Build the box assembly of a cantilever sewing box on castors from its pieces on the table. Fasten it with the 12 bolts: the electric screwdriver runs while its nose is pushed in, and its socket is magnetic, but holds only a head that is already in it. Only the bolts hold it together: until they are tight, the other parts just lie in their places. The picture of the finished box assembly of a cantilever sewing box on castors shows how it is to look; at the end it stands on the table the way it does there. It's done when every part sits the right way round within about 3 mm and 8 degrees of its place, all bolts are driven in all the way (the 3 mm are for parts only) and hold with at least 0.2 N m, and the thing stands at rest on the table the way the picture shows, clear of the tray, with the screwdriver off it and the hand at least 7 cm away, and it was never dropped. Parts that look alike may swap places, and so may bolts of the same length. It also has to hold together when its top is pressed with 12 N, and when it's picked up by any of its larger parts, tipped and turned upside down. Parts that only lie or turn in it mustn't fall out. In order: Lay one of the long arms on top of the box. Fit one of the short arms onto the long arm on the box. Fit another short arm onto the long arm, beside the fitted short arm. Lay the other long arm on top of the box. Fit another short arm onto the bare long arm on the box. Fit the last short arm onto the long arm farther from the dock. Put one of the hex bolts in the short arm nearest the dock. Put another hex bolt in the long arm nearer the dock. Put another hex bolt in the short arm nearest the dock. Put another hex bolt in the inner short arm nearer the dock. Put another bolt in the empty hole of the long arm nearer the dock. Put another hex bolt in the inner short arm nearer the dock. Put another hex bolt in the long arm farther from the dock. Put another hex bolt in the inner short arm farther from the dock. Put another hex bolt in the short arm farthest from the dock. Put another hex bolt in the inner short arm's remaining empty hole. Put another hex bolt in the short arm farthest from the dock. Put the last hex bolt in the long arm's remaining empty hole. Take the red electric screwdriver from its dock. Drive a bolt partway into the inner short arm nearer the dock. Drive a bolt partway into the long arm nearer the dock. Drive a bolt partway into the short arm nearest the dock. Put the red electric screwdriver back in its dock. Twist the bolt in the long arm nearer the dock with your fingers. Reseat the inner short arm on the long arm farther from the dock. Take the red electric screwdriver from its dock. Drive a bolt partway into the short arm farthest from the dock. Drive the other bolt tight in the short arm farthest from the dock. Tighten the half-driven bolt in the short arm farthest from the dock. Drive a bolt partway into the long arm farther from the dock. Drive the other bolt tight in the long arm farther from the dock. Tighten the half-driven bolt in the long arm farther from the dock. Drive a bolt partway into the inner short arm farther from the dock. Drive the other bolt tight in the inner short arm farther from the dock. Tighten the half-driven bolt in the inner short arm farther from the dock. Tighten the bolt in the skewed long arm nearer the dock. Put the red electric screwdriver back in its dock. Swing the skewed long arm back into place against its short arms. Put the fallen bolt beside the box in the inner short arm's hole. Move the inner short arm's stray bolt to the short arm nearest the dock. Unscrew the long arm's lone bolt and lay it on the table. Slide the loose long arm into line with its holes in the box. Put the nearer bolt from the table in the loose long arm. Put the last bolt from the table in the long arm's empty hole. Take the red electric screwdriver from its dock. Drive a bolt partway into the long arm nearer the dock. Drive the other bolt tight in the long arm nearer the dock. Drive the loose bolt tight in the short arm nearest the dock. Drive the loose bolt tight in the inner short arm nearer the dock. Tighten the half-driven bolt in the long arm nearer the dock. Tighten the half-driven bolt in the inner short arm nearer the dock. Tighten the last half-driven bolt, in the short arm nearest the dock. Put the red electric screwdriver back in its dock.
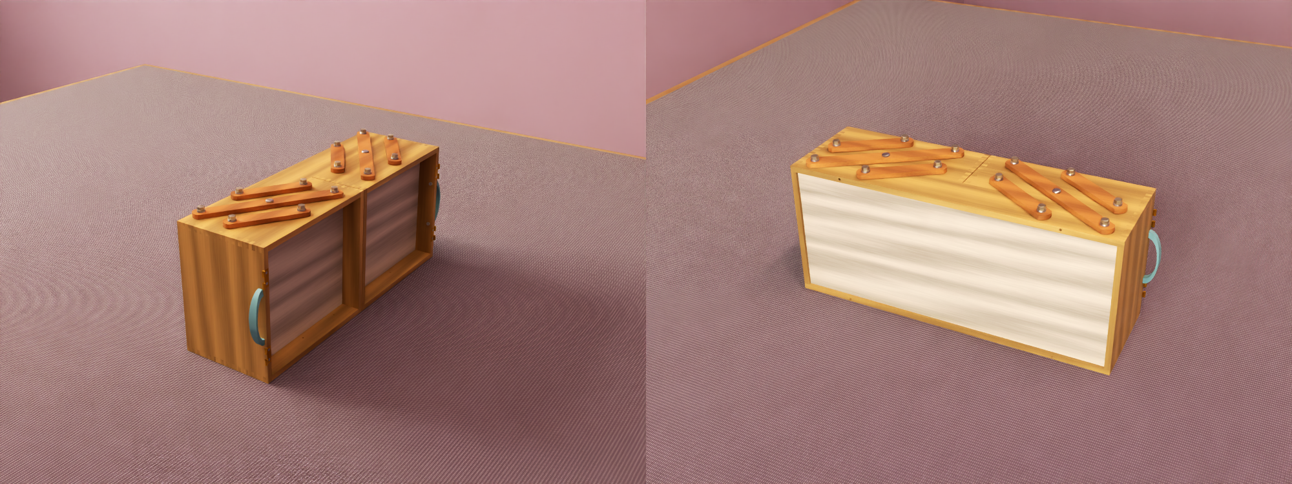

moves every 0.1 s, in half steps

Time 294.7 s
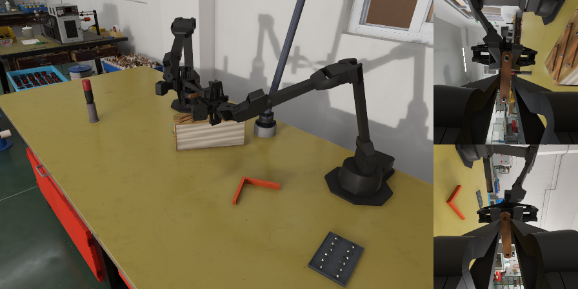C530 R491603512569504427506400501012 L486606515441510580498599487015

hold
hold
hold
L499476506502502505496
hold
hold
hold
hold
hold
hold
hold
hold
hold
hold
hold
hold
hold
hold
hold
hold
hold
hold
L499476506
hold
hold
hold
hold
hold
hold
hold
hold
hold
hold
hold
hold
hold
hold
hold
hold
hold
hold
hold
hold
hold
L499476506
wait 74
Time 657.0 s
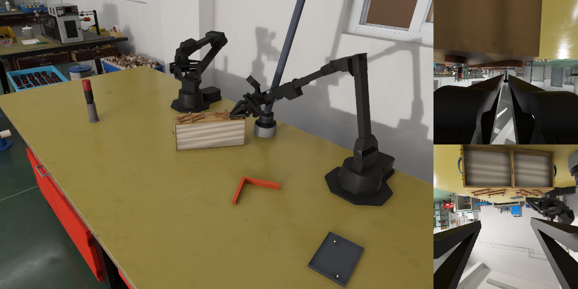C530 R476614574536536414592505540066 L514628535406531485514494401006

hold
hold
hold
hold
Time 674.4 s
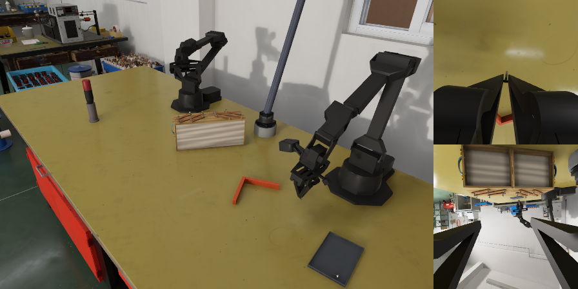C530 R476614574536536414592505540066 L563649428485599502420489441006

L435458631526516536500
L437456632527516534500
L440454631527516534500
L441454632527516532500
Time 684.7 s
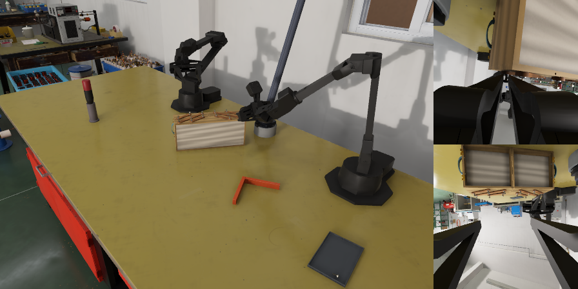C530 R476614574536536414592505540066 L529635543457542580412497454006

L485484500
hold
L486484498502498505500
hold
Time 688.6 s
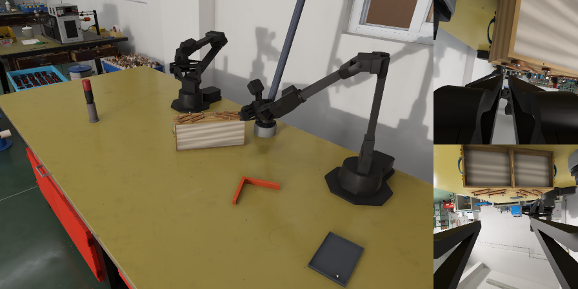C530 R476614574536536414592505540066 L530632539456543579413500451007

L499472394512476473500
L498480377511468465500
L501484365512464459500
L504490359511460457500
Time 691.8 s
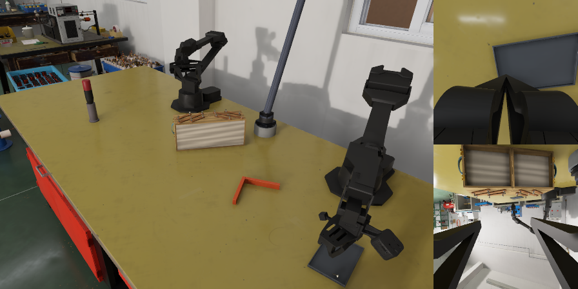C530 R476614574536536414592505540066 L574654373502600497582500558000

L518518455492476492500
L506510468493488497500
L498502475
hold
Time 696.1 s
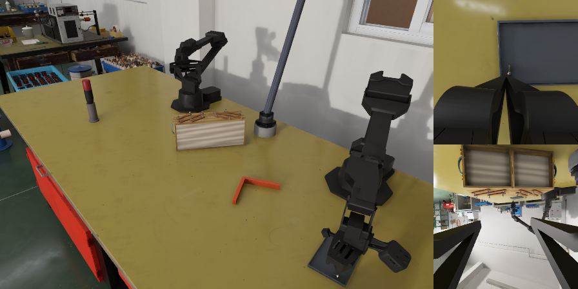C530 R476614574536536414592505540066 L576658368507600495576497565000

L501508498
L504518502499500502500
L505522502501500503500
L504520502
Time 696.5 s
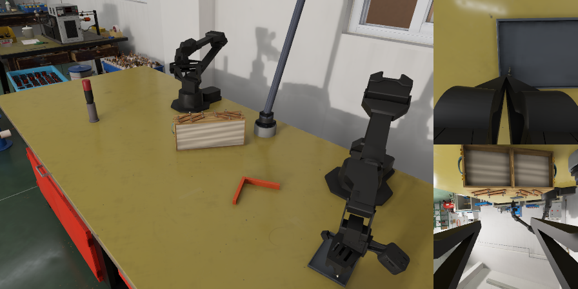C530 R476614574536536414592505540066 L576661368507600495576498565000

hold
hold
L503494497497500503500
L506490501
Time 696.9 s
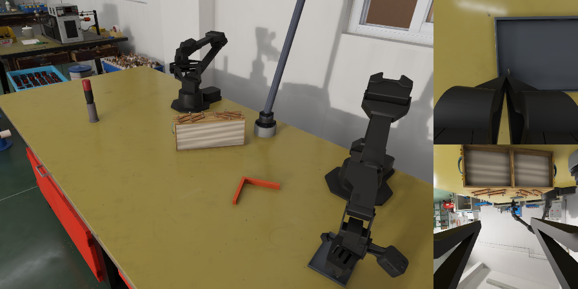C530 R476614574536536414592505540066 L576663369506600495576499565000

L510486502497500503500
L515484507497500503500
L514482508
L514478508495498502500
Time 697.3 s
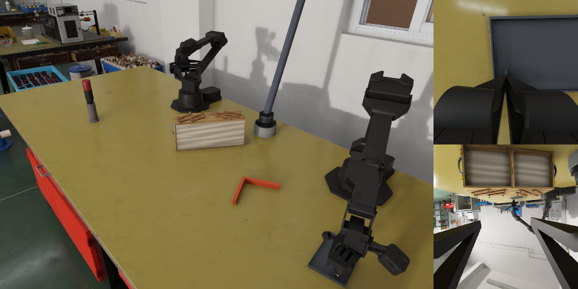C530 R476614574536536414592505540066 L578663370506600495576499565000

L510472502496496505500
L506462496495492506514
L502456490501478513511
L500454489505464522500
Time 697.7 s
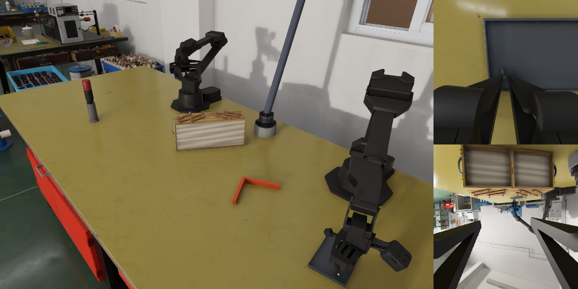C530 R476614574536536414592505540066 L579662372504600497574499567011

L499462487510454526500
L498470484511452529500
L499482488509462524500
L501494494506476516500
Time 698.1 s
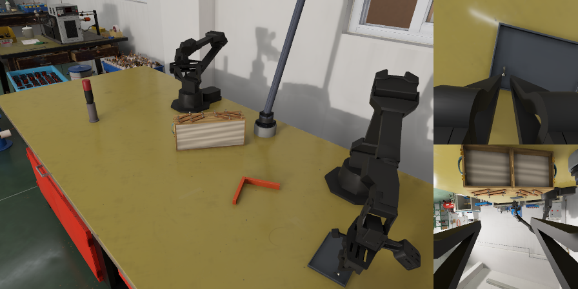C530 R476614574536536414592505540066 L580660372492600505556500583011

L500498496503486508500
hold
hold
hold
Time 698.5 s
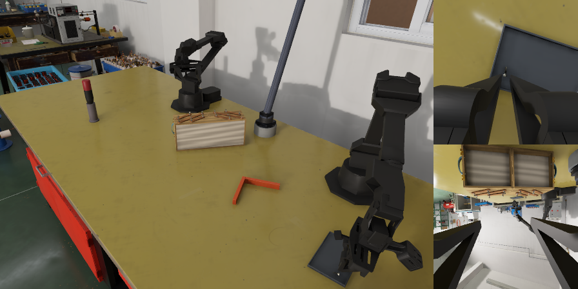C530 R476614574536536414592505540066 L579660372489599507552500585011

L501494498499498502500
hold
hold
L502494496
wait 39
L499494497
L496498498499504502500
L493504501497508501500
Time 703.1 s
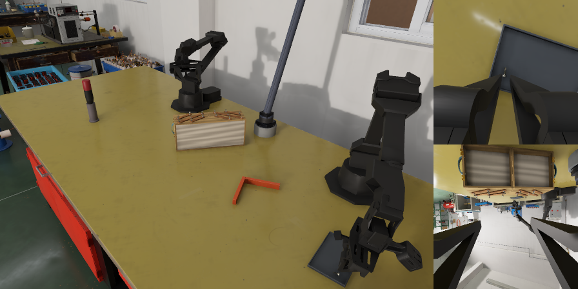C530 R476614574536536414592505540066 L579661372489599507552500585011

L491512500497510501500
L490518502497512501500
L490518502
L490516502499508502500
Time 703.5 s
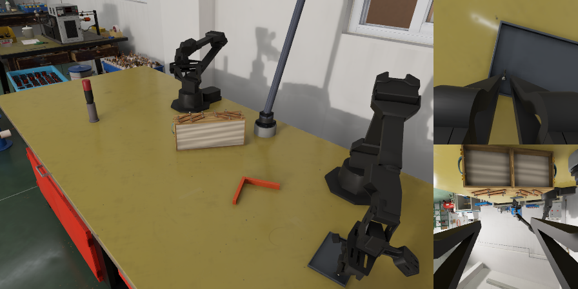C530 R476614574536536414592505540066 L579664372489599507557500582011

L491510500499506502500
hold
L494500499
hold
L494500499499502502496
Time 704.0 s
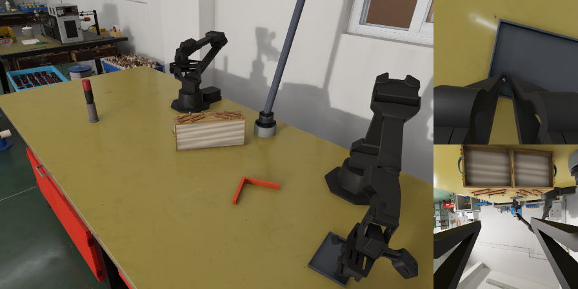C530 R476614574536536414592505540066 L579665372489599507558500582011

hold
hold
hold
hold
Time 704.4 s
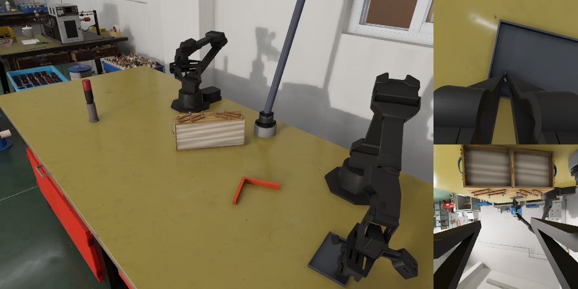C530 R476614574536536414592505540066 L579665372489599507558500581007

L494500499500500500497
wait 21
L493488497497502501500
L492474492493502501500
L491460491
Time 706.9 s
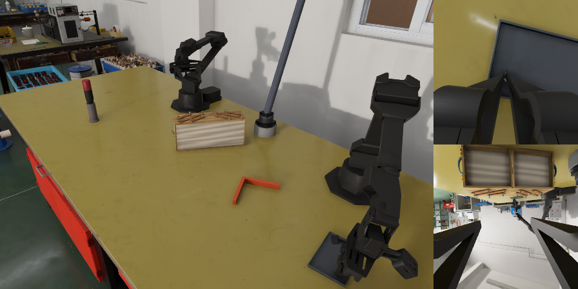C530 R476614574536536414592505540066 L579665372489599508558500581006

L490448493490502502500
L488440503489506500500
L486436516486512496500
L481440542483522490500
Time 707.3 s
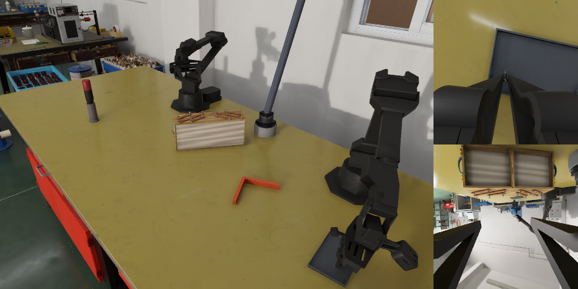C530 R476614574536536414592505540066 L578660374492600505561501579006

L477444566480530487500
L469446585475538482500
L461450597471546481500
L460452605467552481500
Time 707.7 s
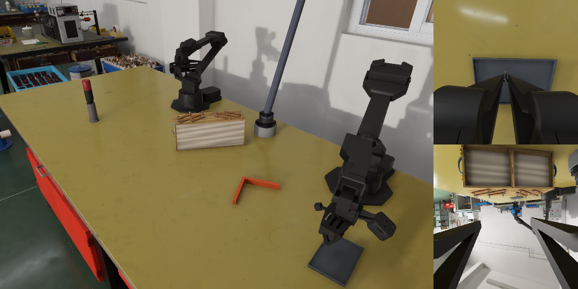C530 R476614574536536414592505540066 L574654388503600495576501565006

L457456610464554482500
L457456612463556486500
L454456613462556487500
L451454614462556492500
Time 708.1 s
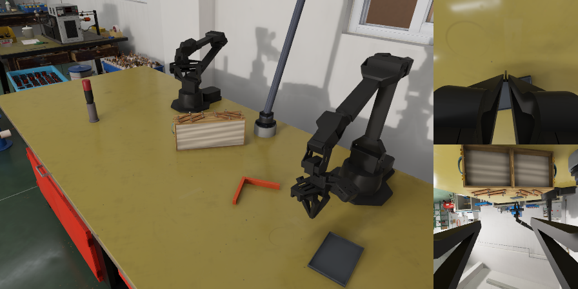C530 R476614574536536414592505540066 L567649406508597475592502540006

L451454616463558494500
L453456619463558499500
L453460621462560501500
L453462621463560503500
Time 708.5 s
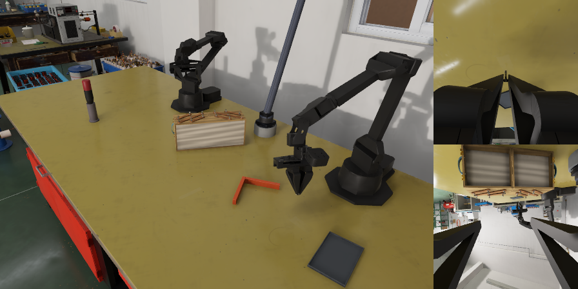C530 R476614574536536414592505540066 L559644426500590456600504508006

L450462622464560506500
L449462624465560509500
L450460627466562511500
L449456633467564514500
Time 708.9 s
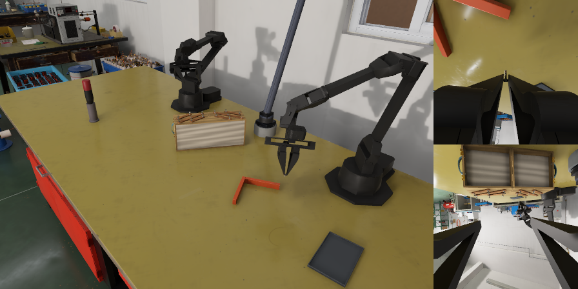C530 R476614574536536414592505540066 L552639446481580444597505474006

L450454636470564517500
L450452637471564520500
L450454637473564521500
L447456643477566523500
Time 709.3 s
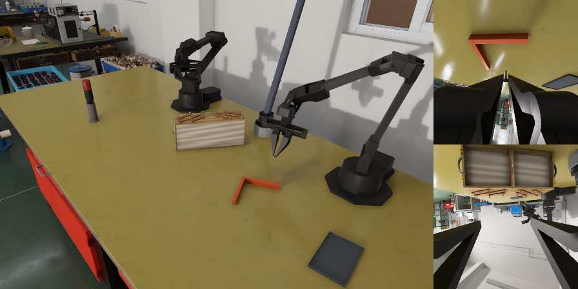C530 R476614574536536414592505540066 L546635464457570443583506445006

L448456646479566523500
L451456649480568524500
L455458651480570524500
L458456652482572525500
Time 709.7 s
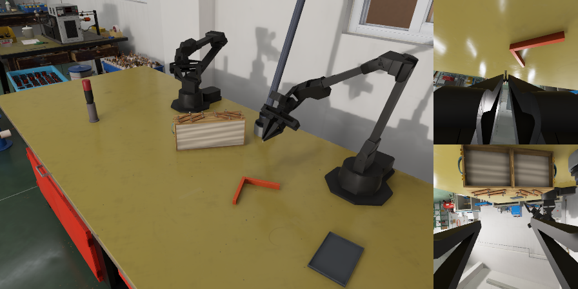C530 R476614574536536414592505540066 L538630489429557458553504416006

L460456653482572525500
L463452652484572526500
L463452652487572525500
L464452648489572524500
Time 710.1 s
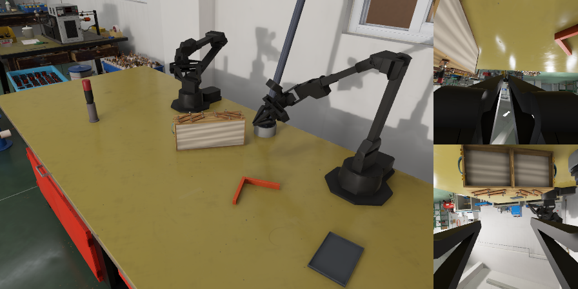C530 R476614574536536414592505540066 L533625512412545485517500401006

L467454643490570522500
L472466627491564520500
L476480608493556516500
L483494582494544513500
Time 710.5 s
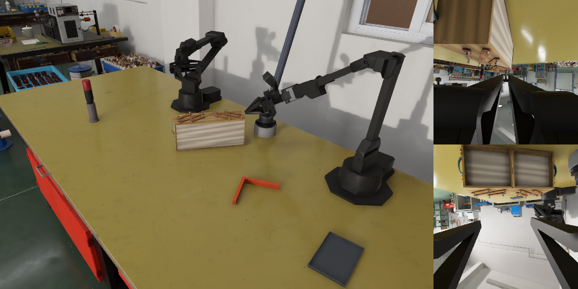C530 R476614574536536414592505540066 L530623530408537514483495402006

L483500558498530510500
L484498537500518509500
L485496524
hold
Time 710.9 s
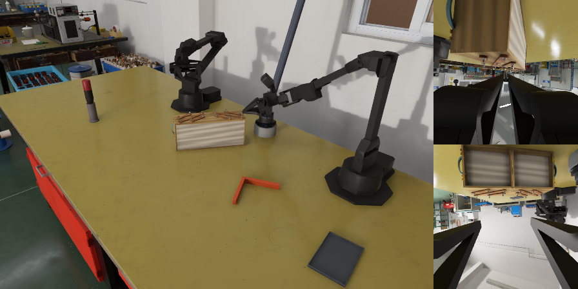C530 R476614574536536414592505540066 L528626536409536523473492404006

L489488510
hold
L490482507505500504500
L491480505
hold
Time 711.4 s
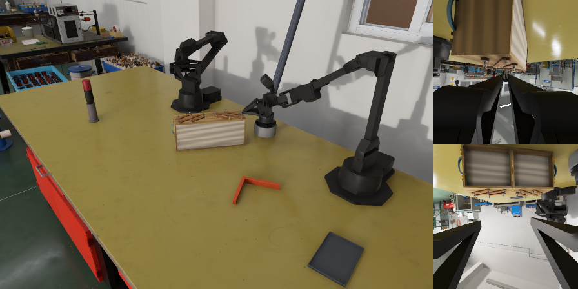C530 R476614574536536414592505540066 L528626536409535523473492404006

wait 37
L494482504500500504500
L495482506498500505500
L496486509490500507500
L497490512488500508500
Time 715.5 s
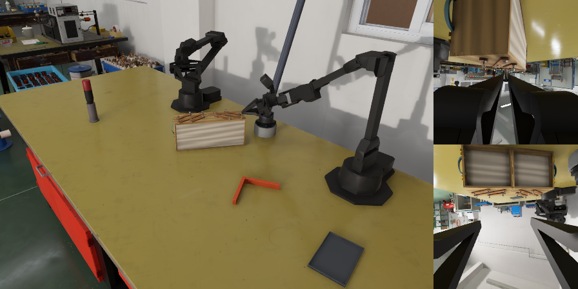C530 R476614574536536414592505540066 L528626536409535522473489404006

L501494513490500507500
L501498512493502506500
L500500509
L499500506
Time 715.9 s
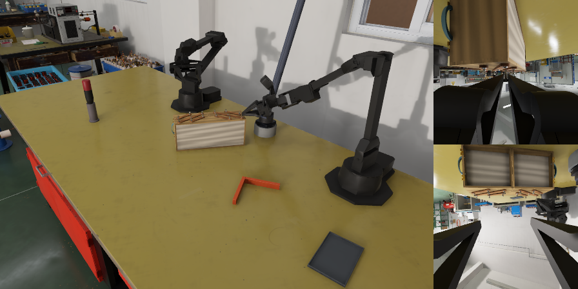C530 R476614574536536414592505540066 L528628537409535520473483405006

L500500504501500503500
L503500503
L503498503
hold
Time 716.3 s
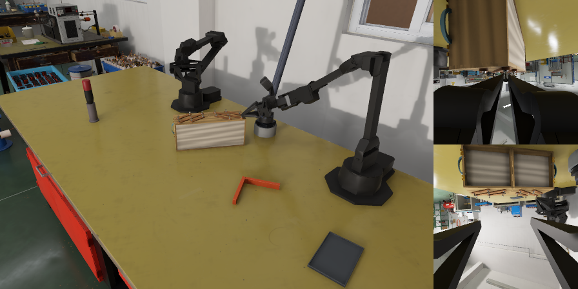C530 R476614574536536414592505540066 L528630537408535520473483405006

hold
hold
hold
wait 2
L501492503
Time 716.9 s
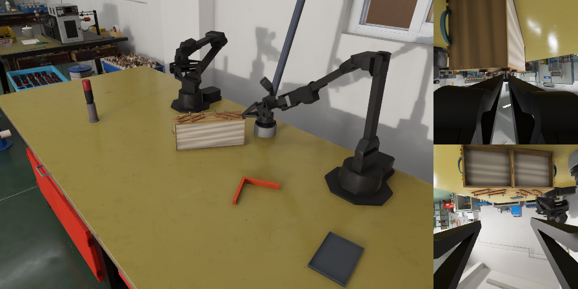C530 R476614574536536414592505540066 L528630537408535520473483405006

L498492499501500503500
L494490499
L489488500503498503500
hold
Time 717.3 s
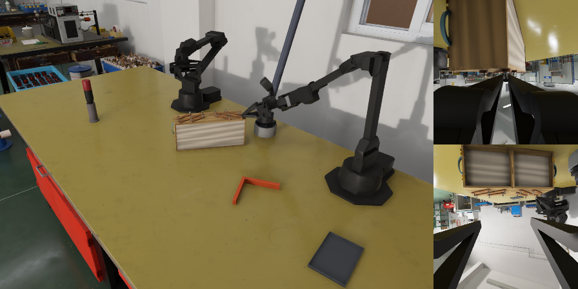C530 R476614574536536414592505540066 L528630537408535520473483405006

L487488501
L489490500
L492492499503498503500
L493494497502500501500
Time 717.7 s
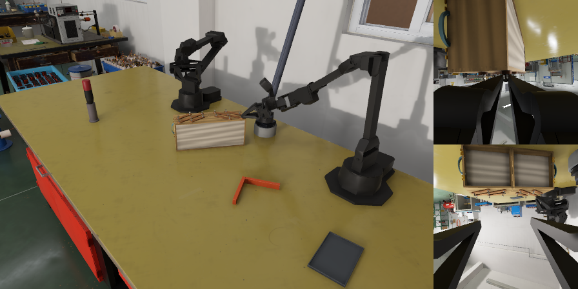C530 R476614574536536414592505540066 L528631537408535519473483405006

hold
hold
L495494496502498501500
hold
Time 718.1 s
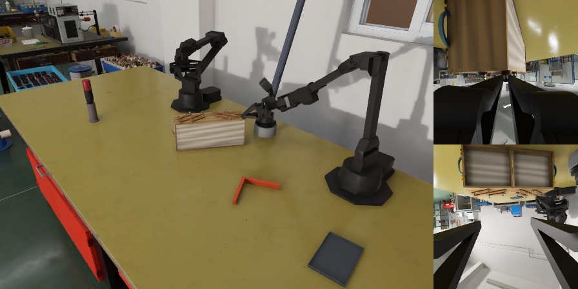C530 R476614574536536414592505540066 L528631537408535520473483405006

hold
hold
hold
hold
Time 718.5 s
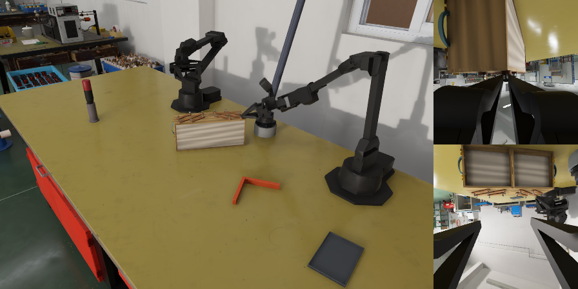C530 R476614574536536414592505540066 L528631537408535520473483405006

hold
hold
hold
hold
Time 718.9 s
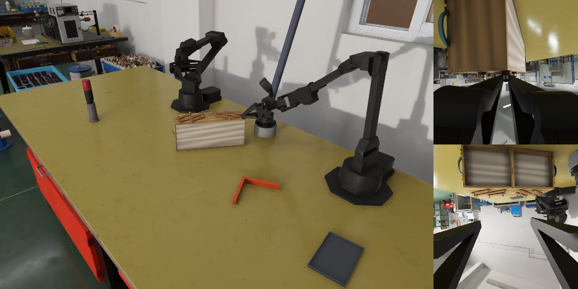C530 R476614574536536414592505540066 L527631537408535520473483405006

hold
hold
hold
hold
hold
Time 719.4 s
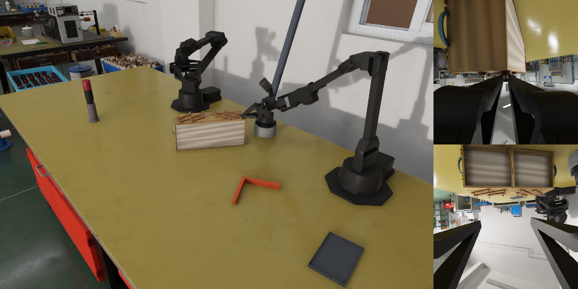C530 R476614574536536414592505540066 L527631537408535520473483405006

hold
hold
hold
hold
hold
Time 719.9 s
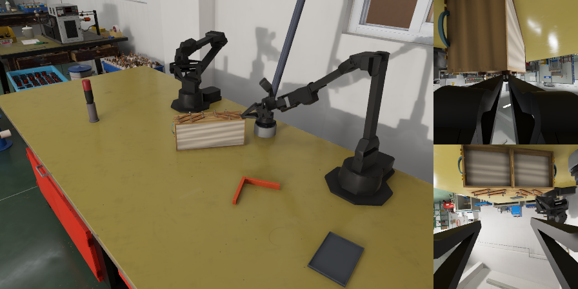C530 R476614574536536414592505540066 L527631537408535520473483405006

hold
hold
hold
hold
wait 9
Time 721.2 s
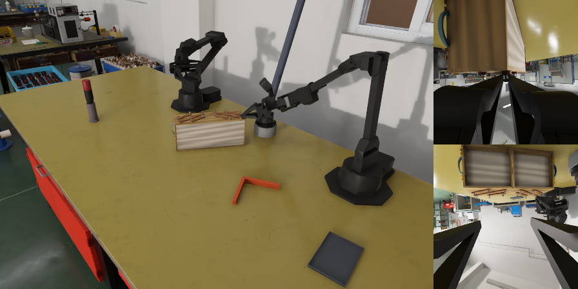C530 R476614574536536414592505540066 L527631537408535520473483405006

hold
hold
hold
hold
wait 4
